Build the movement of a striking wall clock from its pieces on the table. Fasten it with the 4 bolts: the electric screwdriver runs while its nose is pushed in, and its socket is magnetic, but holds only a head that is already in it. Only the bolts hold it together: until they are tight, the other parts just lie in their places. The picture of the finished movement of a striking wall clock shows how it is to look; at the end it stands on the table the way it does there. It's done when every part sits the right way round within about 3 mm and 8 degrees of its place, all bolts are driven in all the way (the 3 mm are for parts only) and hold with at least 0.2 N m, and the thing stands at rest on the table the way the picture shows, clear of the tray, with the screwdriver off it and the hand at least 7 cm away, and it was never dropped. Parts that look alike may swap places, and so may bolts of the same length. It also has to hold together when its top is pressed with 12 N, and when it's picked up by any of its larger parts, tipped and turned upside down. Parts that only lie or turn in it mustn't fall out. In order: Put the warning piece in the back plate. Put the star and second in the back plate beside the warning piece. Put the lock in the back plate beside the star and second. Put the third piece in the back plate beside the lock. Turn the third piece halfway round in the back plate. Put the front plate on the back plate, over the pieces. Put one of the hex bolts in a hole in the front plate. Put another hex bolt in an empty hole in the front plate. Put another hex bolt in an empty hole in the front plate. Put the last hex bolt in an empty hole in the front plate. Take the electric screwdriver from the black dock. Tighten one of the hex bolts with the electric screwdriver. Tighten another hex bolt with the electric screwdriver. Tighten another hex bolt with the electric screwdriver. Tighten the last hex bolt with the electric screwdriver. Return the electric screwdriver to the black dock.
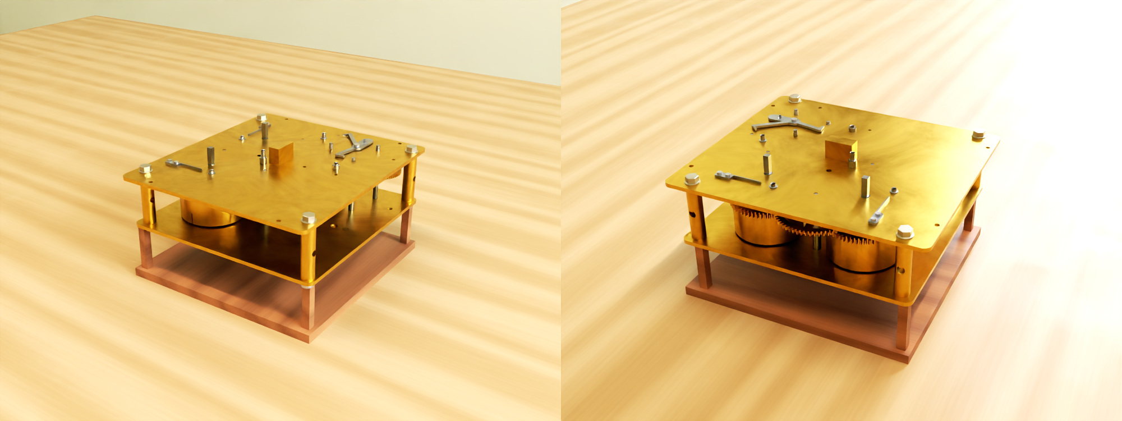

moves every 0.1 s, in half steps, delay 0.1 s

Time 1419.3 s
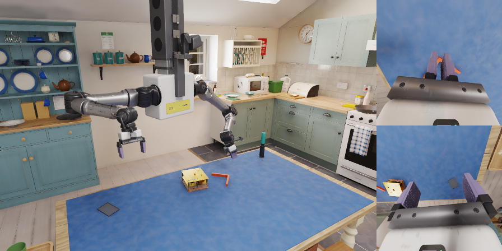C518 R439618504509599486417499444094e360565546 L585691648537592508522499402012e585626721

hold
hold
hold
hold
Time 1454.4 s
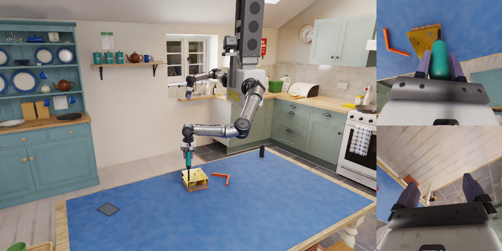C518 R497618823483599499489499599094e571565873 L501666594500600500400500501036e582618596

hold
hold
hold
hold
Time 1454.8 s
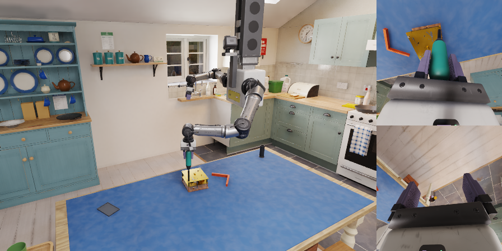C518 R497618823483599499489499599094e571565873 L501666594500600500400500501036e582618596

hold
L500508500
hold
hold
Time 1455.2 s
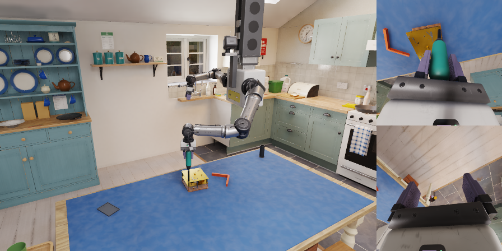C518 R497618823483599499489499599094e571565873 L501666594500600500400500501036e582618596

hold
hold
hold
hold
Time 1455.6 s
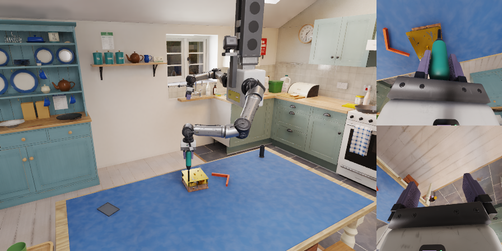C518 R497618823483599499489499599094e571565873 L501666594500600500400500501036e582618596

hold
hold
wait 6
L500502500
L501496502
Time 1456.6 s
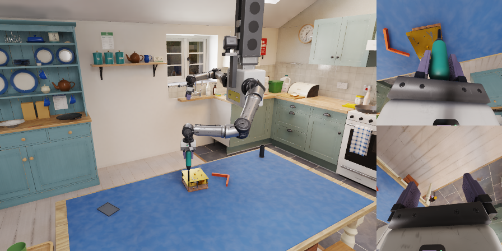C518 R497618823483599499489499599094e571565873 L501666594500600500400500501036e582618596

L500492500
L500490500
L499480498
L497470500
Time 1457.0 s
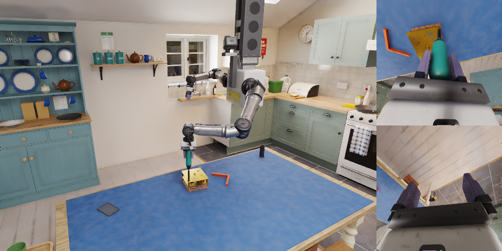C518 R497618824483599499489499599094e571565873 L501664595500600500400500502036e583618596

L503466508
L511466524
L522474546
L532488569
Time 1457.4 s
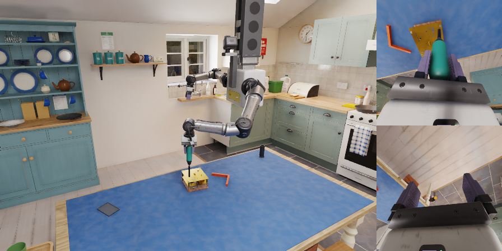C518 R497618824483599499489499599094e571565873 L502658598500600499400500501036e584617594

L542498583e528514497
L544500589
L546498591
L544498592
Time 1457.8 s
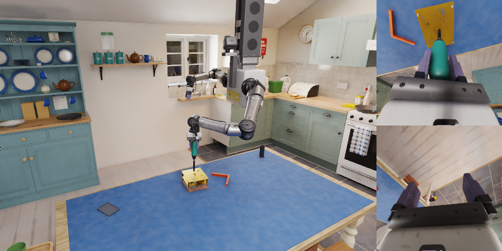C518 R497618823483599499489499599094e571565873 L511657616500600499400500501036e589619594

L541500584
L539502576
L529506556
L515514534
